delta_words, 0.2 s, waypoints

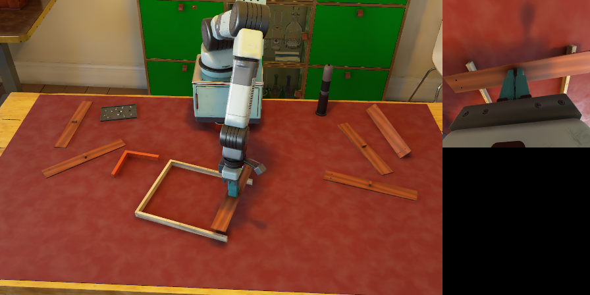R 34 1053 1042, 0 100 0, -32 0 -95, 7. Camera 1129, 0 64 77, 100 1 0

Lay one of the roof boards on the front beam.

R left 11 down 18 near 4 tipnear 1 cw 1 close 7
